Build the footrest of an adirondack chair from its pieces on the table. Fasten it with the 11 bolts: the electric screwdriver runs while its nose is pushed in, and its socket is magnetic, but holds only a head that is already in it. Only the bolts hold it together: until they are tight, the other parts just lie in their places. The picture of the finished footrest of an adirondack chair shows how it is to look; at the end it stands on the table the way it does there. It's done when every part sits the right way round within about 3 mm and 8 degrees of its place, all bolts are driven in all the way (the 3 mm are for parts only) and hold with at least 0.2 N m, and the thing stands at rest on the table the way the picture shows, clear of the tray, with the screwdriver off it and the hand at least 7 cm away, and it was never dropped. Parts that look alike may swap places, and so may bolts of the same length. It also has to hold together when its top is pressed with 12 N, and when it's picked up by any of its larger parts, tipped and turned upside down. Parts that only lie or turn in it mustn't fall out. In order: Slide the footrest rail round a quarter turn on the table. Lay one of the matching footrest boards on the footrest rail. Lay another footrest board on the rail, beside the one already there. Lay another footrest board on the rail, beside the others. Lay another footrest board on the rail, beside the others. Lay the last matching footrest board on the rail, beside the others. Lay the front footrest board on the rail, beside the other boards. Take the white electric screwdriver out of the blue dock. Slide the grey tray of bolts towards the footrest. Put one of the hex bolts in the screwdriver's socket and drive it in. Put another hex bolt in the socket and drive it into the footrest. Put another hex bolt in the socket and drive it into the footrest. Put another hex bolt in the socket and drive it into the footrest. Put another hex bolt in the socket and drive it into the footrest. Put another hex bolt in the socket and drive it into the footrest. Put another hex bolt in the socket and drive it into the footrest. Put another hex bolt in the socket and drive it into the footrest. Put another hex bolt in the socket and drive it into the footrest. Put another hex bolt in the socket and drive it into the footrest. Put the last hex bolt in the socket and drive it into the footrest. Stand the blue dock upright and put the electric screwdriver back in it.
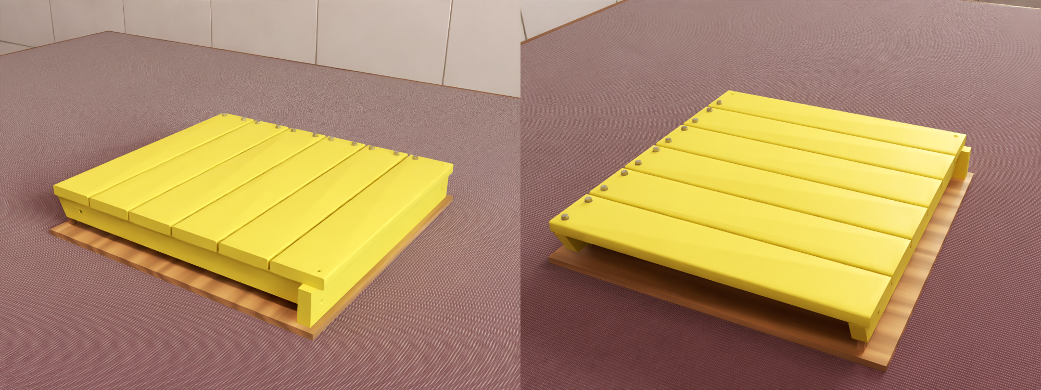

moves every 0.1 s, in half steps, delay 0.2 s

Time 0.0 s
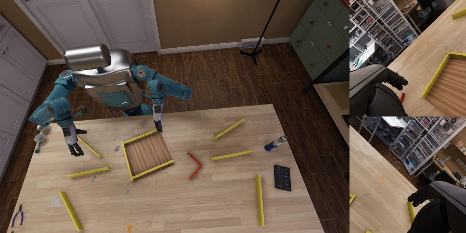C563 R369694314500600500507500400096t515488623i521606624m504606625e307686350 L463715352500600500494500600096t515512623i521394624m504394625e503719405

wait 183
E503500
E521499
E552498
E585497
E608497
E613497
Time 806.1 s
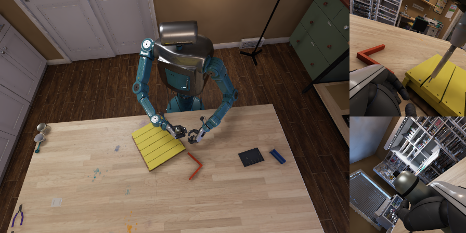C563 R506731342599498512512501401000t535563603i520537569m505536568e425732426 L506778349415551516508483598002t518466606i518440607m507456574e590761425

hold
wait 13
Rm500510489
hold
hold
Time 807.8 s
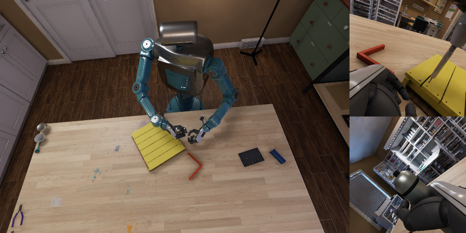C563 R506731342599498512512501401000t535563603i520537569m506536568e425732426 L506778349415551516508483598002t518466606i518440607m507456574e590761425

hold
hold
hold
hold
hold
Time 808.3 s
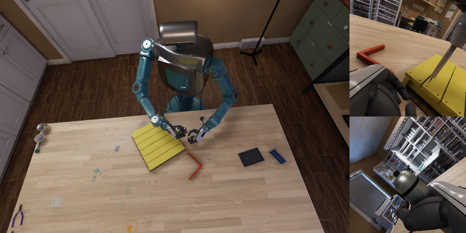C563 R506731342599498512512501401000t535563603i520537569m506536568e425732426 L506778349415551516508483598002t518466606i518440607m507456574e590761425

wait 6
Rm499510488
hold
hold
Rm500510488
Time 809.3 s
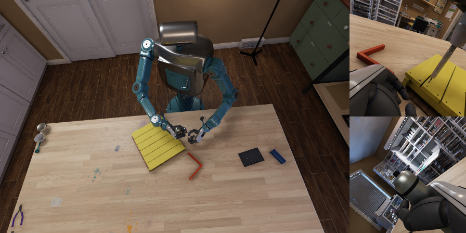C563 R506731342599498512512501401000t535563603i520537569m505536568e425732426 L506778349415551516508483598002t518466606i518440607m507456574e590761425

hold
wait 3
Rm501510488
hold
Ri502509489
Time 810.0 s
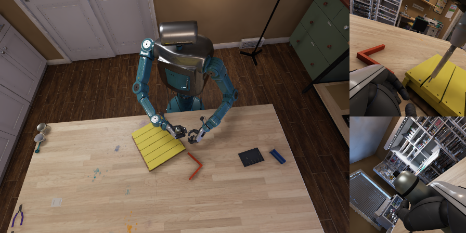C563 R506731342599498512512501401000t535563603i520537569m505536568e425732426 L506778349415551516508483598002t518466606i518440607m507456574e590761425

hold
hold
hold
hold
hold
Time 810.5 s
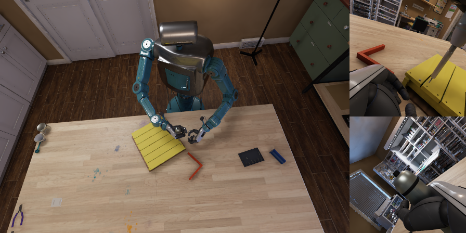C563 R506731342599498512512501401000t535563603i520537569m506536568e425732426 L506778349415551516508483598002t518466606i518440607m507456574e590761425

Ri501508488
hold
Rm500510488
hold
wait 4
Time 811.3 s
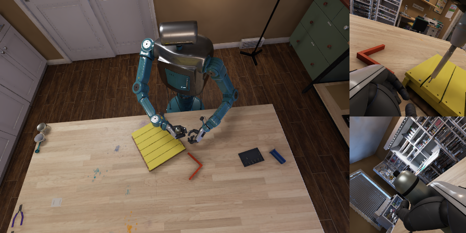C563 R506731342599498512512501401000t535563603i520537569m506536568e425732426 L506778349415551516508483598002t518466606i518440607m507456574e590761425

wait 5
Rm499510488
hold
R500500502
R500506504m500510488
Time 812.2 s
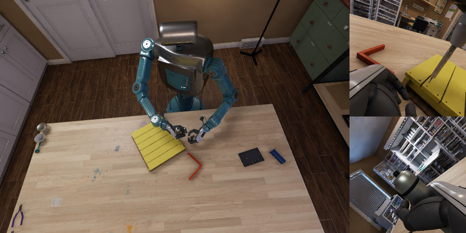C563 R506731342599498512512501401000t535563603i520537569m505536568e425732426 L506778349415551516508483598002t518466606i518440607m507456574e590761425

R500512504i502508487
R500510502
R500506500
R500504500
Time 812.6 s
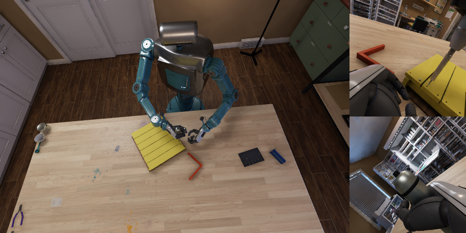C563 R506733343599498512512501401000t535563603i520537569m505536568e425733426 L506778349415551516508483598002t518466606i518440607m507456574e590761425

R500506500
R502506502m501510488
R502506502
R502508502i501508488
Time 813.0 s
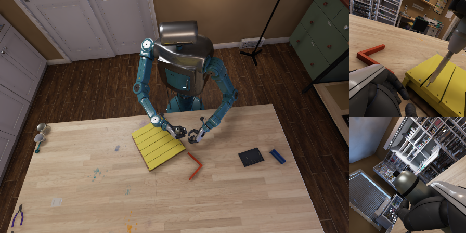C563 R506734343599498512512501401000t535563603i520537569m505536568e425734426 L506778349415551516508483598002t518466606i518440607m507456574e590761425

R502510502
R502510502m500510488
hold
hold
